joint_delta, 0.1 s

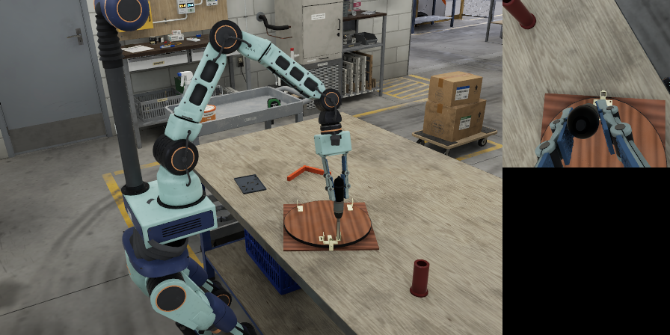R joints -6 27 -27 107 -9 47 89, 458 -215 949, -7 -31 -95, -98 21 0, 30. Torso joints 331. Base. Camera -314 -1274 1635, 38 83 -41, 90 -44 -6

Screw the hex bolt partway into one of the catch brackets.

R500500500503500496501485 B500500500
